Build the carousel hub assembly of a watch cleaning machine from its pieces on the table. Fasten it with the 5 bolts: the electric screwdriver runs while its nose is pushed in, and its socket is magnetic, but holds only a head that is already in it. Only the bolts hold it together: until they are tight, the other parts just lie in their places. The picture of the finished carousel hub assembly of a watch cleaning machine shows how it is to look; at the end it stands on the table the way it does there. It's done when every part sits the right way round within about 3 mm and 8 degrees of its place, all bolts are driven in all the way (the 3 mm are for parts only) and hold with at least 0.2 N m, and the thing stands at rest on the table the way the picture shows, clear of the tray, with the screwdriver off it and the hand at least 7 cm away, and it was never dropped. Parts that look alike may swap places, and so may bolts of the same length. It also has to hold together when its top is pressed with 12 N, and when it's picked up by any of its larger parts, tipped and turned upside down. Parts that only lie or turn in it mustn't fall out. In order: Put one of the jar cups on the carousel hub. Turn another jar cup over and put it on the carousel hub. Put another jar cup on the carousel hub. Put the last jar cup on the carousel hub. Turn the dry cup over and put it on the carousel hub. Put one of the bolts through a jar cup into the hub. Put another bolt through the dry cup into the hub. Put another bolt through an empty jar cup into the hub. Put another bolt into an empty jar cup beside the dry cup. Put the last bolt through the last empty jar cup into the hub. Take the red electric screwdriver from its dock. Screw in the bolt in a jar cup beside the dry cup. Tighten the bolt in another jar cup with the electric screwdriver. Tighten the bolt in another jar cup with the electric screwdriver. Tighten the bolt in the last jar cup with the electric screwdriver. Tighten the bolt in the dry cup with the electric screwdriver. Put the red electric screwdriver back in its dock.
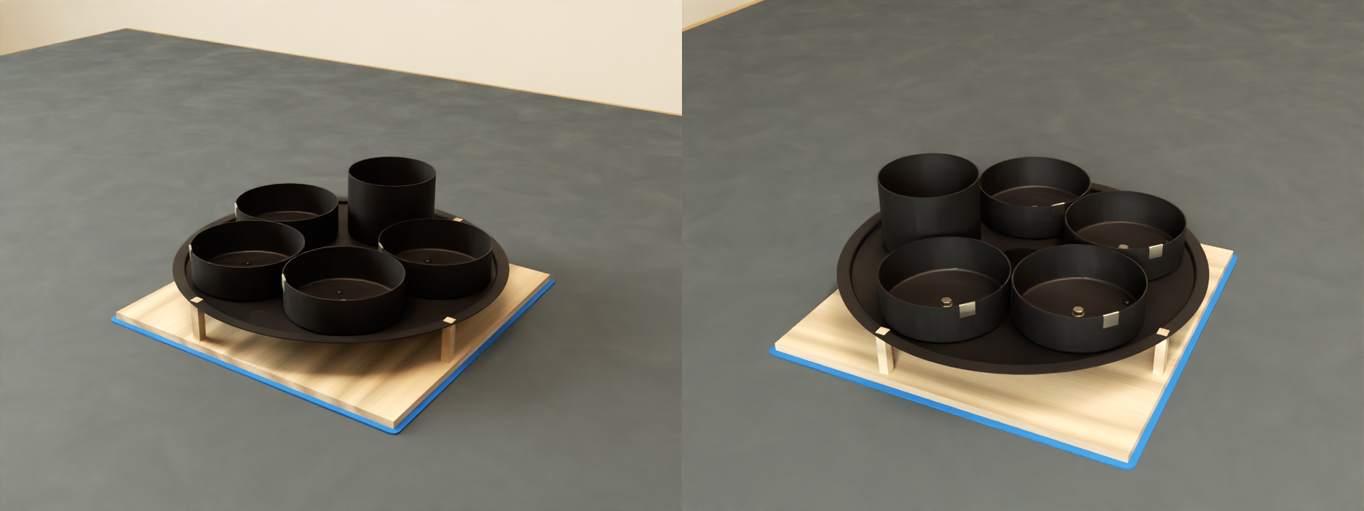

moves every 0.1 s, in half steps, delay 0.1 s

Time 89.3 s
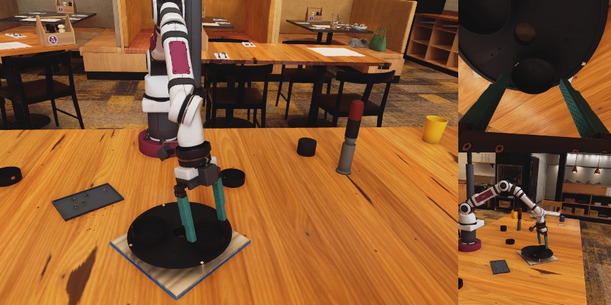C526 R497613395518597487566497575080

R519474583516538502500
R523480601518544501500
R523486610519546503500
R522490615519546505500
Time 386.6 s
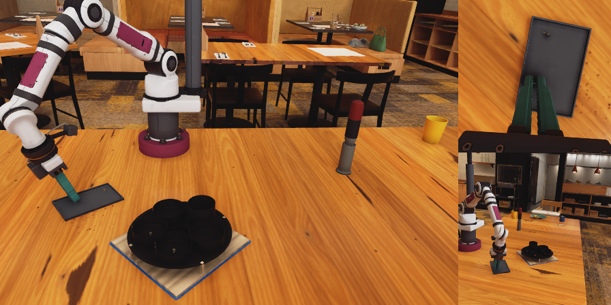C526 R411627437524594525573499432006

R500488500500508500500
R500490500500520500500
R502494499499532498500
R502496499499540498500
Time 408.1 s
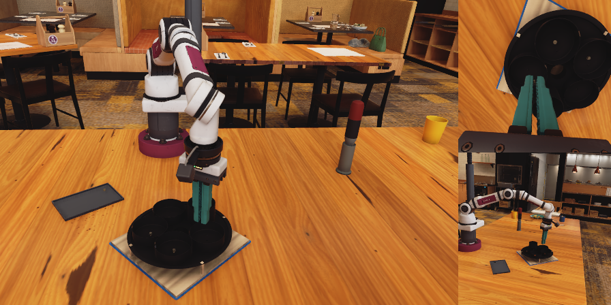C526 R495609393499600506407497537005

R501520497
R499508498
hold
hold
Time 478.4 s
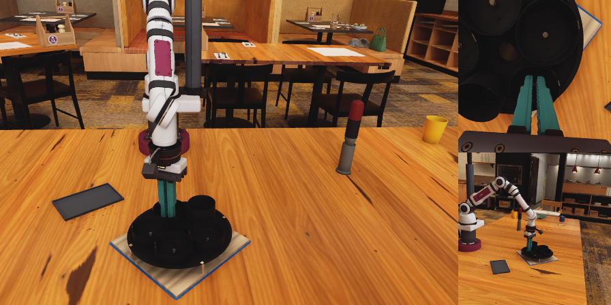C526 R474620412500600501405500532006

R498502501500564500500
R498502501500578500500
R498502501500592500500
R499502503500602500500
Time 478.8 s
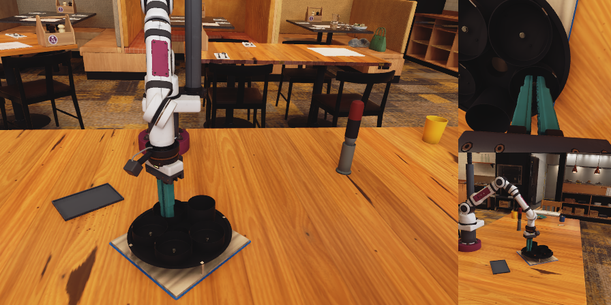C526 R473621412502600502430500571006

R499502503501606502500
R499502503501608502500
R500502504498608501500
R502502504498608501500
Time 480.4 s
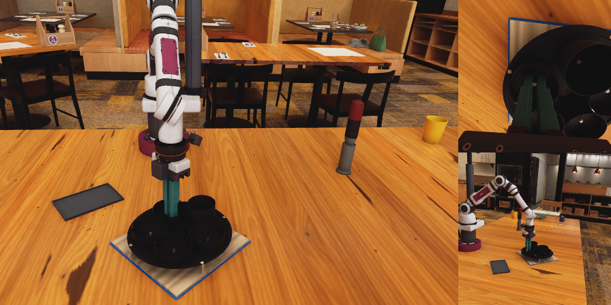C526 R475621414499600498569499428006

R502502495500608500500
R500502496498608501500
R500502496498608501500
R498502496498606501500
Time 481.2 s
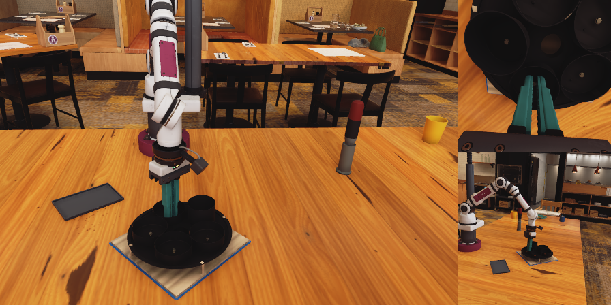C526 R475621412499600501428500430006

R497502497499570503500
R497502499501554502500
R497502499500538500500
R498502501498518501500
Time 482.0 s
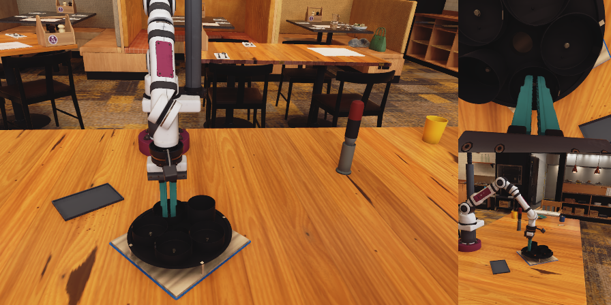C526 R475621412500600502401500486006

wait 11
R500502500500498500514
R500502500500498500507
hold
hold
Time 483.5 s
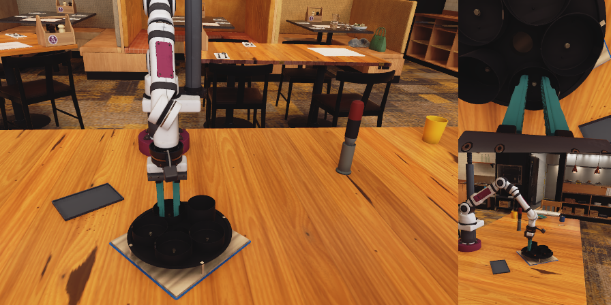C526 R475621412500600502401500485019

hold
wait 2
R500496500
R500490500
R500488500
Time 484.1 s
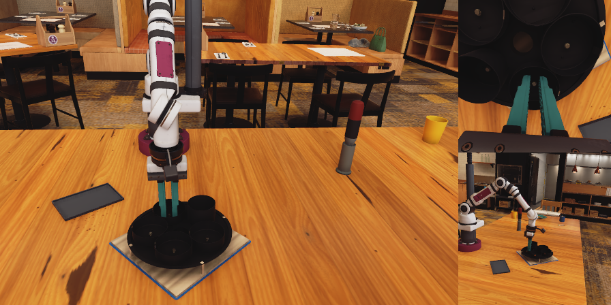C526 R475620412500600502401500485013

R500490500
R500492500
hold
hold
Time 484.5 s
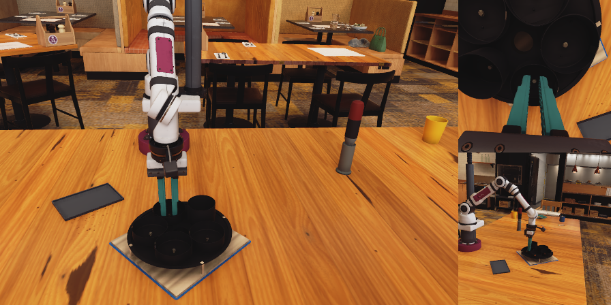C526 R475618412500600502401500485013

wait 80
R499484498
R499462498500496500540
R505448502499484498540
R514442507498472496540
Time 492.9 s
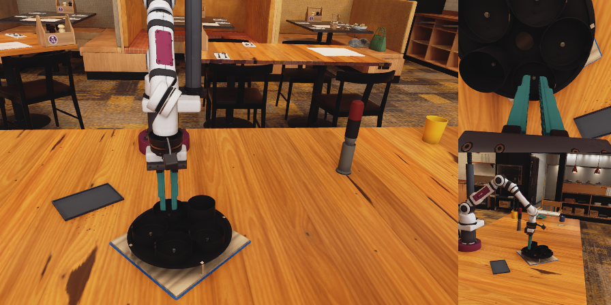C526 R475613412500600501402500482020

R525432513498456496533
R533420520498444496500
R541412523498436495500
R546410525498432495500
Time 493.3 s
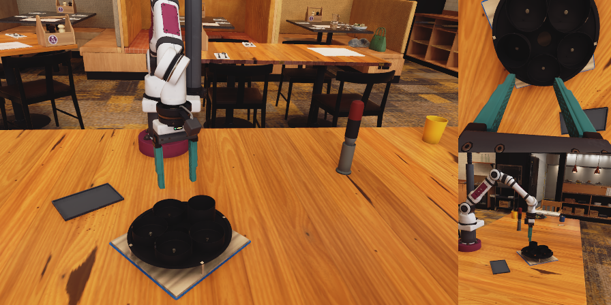C526 R480597415502600499414501450060

R553412531498432495500
R559416535498432495500
R564420537498432495500
R567420538496432495500
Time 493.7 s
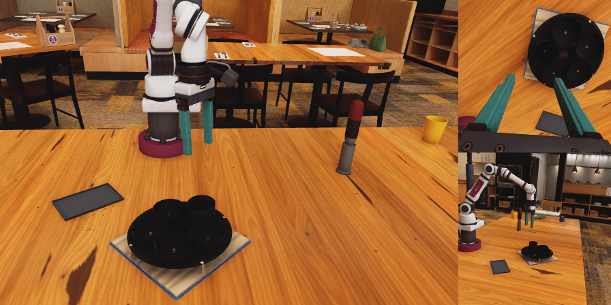C526 R492579422506600498449501414060

R570418539495432493500
R568418540495432493500
R571422543494432496500
R577430545492432497500
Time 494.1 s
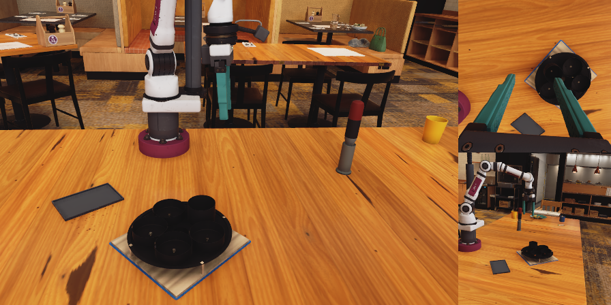C526 R506561431511599496496497400060

R577436547492432497500
R577440547492432497500
R580446548492432497500
R585450548491432495500
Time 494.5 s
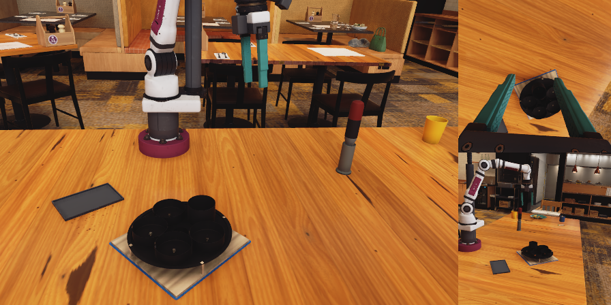C526 R522548441514599495544489411060

R587458549489432496500
R588466551488432499500
R591474554488432499500
R592480555488432497500
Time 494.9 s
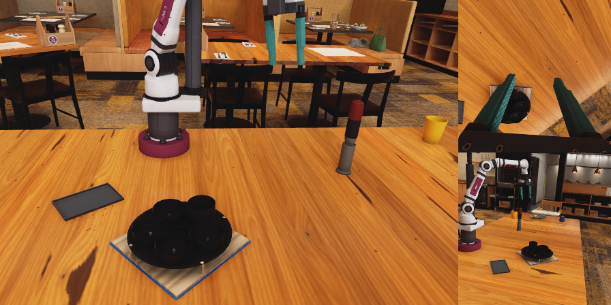C526 R540539452517598494581483444060

R593490557488432497500
R595498556486434498500
R596506554486434498500
R594512555484434498500
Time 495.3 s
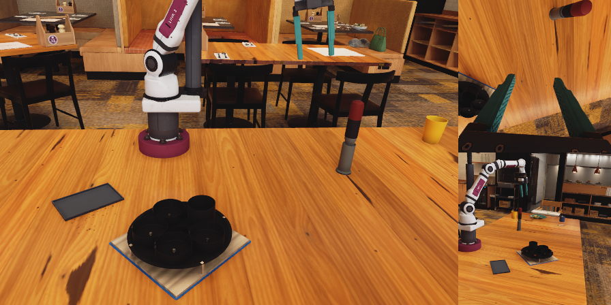C526 R560537464520598493597479491060

R591520554484432498500
R591528554484432498500
R591540554482434499500
R590550550482434499500
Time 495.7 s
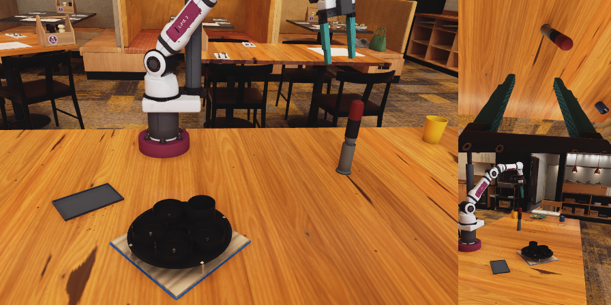C526 R578542476523597492589482541060

R583562544483434501500
R573574538480434500500
R562576532482440499500
R551570526485448500500
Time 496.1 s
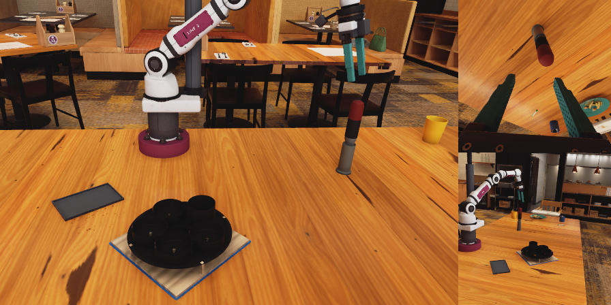C526 R594556485526596490560492579060

R539556518487460499500
R524544509491474500500
R513530505496486500500
R506516504
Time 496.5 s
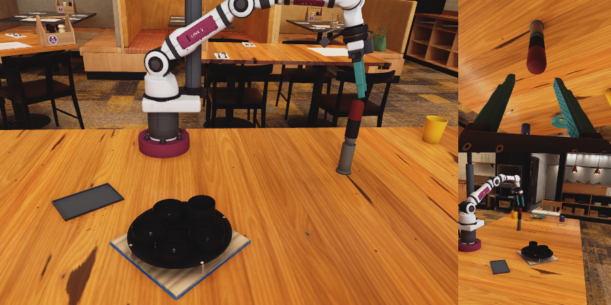C526 R601567488528595489539499592060

hold
hold
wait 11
R500502500
R501512497
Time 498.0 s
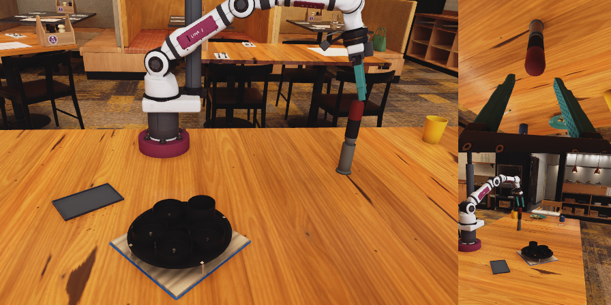C526 R601568489529595489538499593060

R501526497
R501542497
R499552498
R500558500
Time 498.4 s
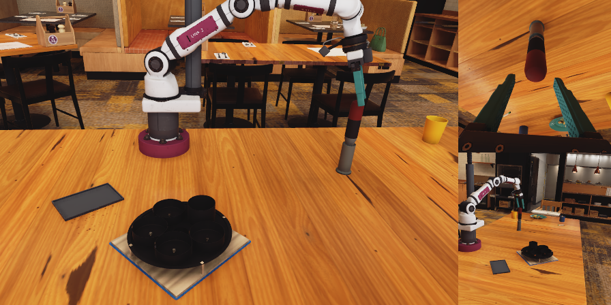C526 R602573488529595489538499593060

R501558502
R500552500
R498546501
R498536501
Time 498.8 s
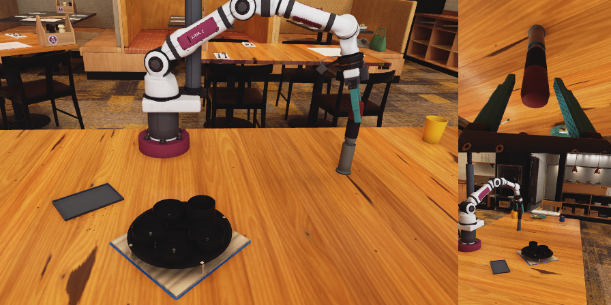C526 R602585488529595489538499593060

R500524500
R500512500
hold
hold
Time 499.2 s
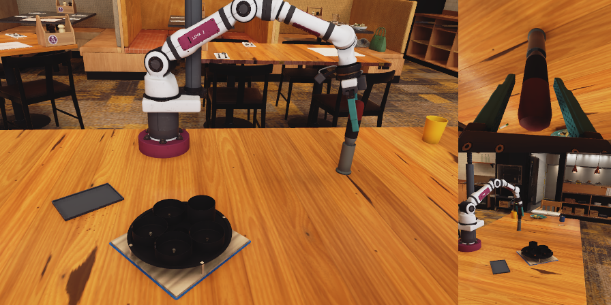C526 R601591488529595489538499593060

R500500500500500500460
R500500500500500500460
R500500500500500500460
R500500500500500500460
R500500500500500500460
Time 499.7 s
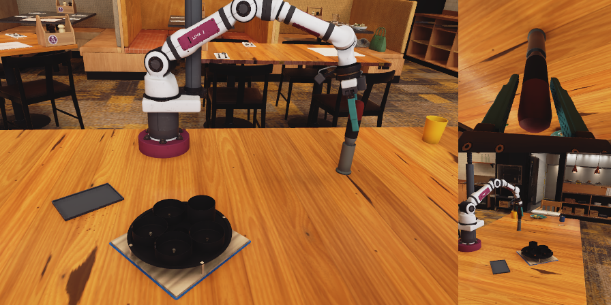C526 R601591488529595489538499593042

R500500500500498500490
R499500498500498500490
R499500498500500500490
hold
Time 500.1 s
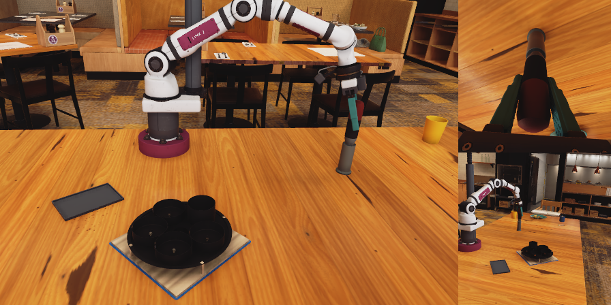C526 R601591488529595490537499593037

hold
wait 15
R500490500
R500470500
R500442500
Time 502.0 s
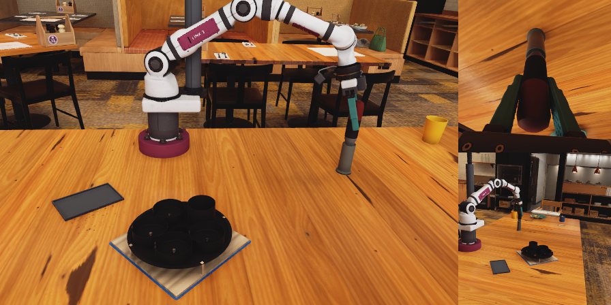C526 R601590488529595490537498593037

R500416500
R496402495500502500500
R491396491500510500500
R474414476499516498500
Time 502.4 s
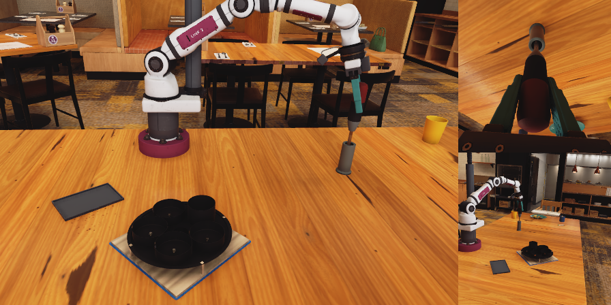C526 R601575488528595489538499593037

R449450453499518498500
R427476434500520500500
R416488428501520502500
R413490427501520502500
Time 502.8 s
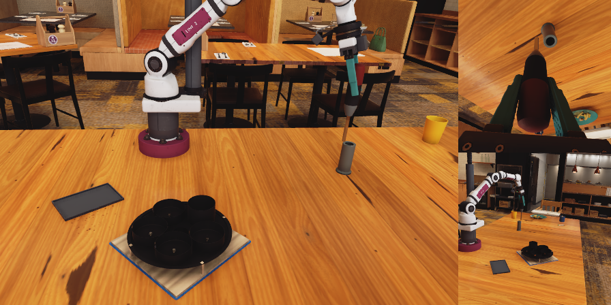C526 R591563479528595486549498587037

R413490422499522503500
R412490421499522503500
R414492420499522503500
R417492421500522500500
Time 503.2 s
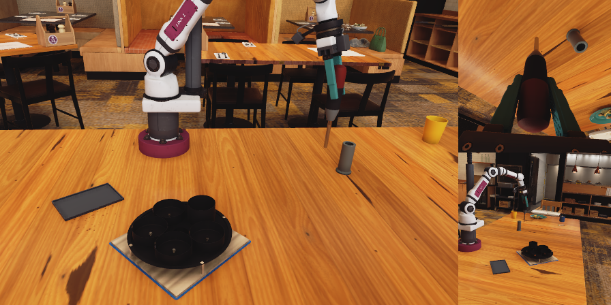C526 R573561462525595482562498579037

R418494423500522500500
R418496423499522503500
R417500421499522503500
R415502422498520501500
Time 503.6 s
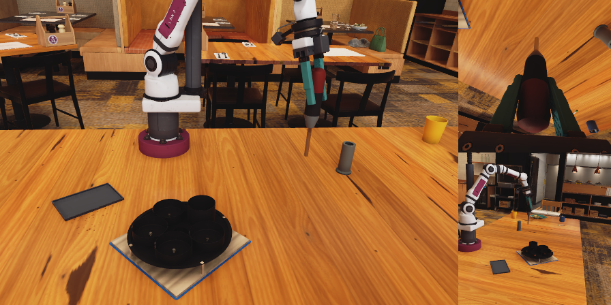C526 R556560445522595479573498568037

R415502426498520501500
R416502428499522503500
R414506424501522502500
R414510424500522500500
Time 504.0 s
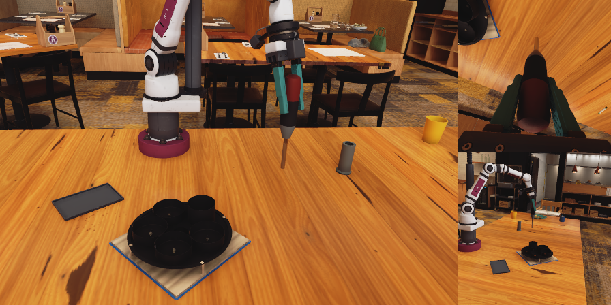C526 R539561429519595475583499556037

R413514427498522501500
R413516427498520501500
R414514424498520501500
R416514423498522501500
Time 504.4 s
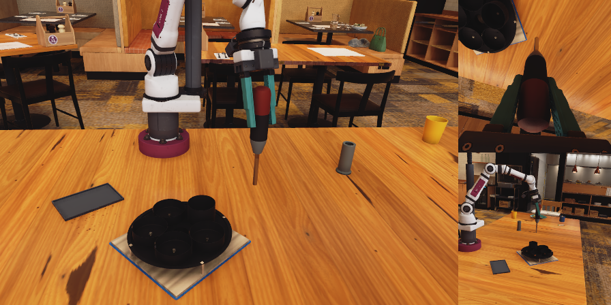C526 R521564413515595473590498544037

R418516423499522503500
R422520427499520503500
R433524438498518501500
R451528454497514499500
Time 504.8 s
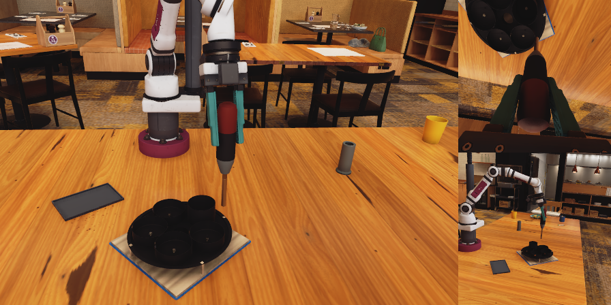C526 R504568397510595471596499530037

R474534476
R492530492
R499516498
hold
